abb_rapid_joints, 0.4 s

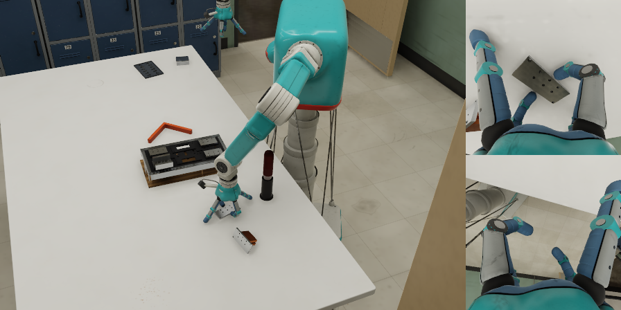R joints 82 80 -74 123 -81 84 -29, 379 -300 254, 0 0 -100, -1 -100 0, 44, tips 0 -29 111, 96 0 109, 0 29 111, -93 0 111. L joints 48 99 -104 110 -101 31 -19, 234 548 1, 1 0 -100, 70 -71 0, 40, tips 0 29 113, 91 0 113, 0 -25 110, -95 0 110. Torso joints 461. Base. Camera 46 1821 1233, 11 -78 -61, -99 -14 1
T_ROB_R: MoveAbsJ [81.5,80.1,-73.9,123.3,-80.8,83.6,-29.4], vmax, fine, tool0;
T_ROB_R: g_MoveTo 43.9;
T_ROB_R: Set_thumb [0.0,-28.6,111.4];
T_ROB_R: Set_index [96.2,0.0,108.6];
T_ROB_R: Set_middle [0.0,28.7,111.5];
T_ROB_R: Set_ring [-93.2,0.0,111.2];
T_ROB_L: MoveAbsJ [48.2,99.1,-103.9,110.3,-101.2,31.4,-18.9], vmax, fine, tool0;
T_ROB_L: g_MoveTo 40.5;
T_ROB_L: Set_thumb [0.0,29.0,112.6];
T_ROB_L: Set_index [91.1,0.0,113.0];
T_ROB_L: Set_middle [0.0,-24.9,109.5];
T_ROB_L: Set_ring [-94.8,0.0,109.9];
Set_torso [461.5];
Set_base [0.0,0.0,0.0];

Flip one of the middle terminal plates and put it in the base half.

T_ROB_R: g_MoveTo 43.8;
T_ROB_R: Set_thumb [0.0,-28.4,111.0];
T_ROB_R: Set_index [95.7,0.0,108.8];
T_ROB_R: Set_middle [0.0,28.6,111.6];
T_ROB_R: Set_ring [-96.5,0.0,108.1];
T_ROB_L: MoveAbsJ [48.0,98.6,-103.9,109.9,-101.4,31.1,-18.8], vmax, fine, tool0;
T_ROB_L: g_MoveTo 46.0;
T_ROB_L: Set_thumb [0.0,29.6,111.6];
T_ROB_L: Set_index [95.3,0.0,109.6];
T_ROB_L: Set_middle [0.0,-30.1,111.6];
T_ROB_L: Set_ring [-95.9,0.0,107.9];
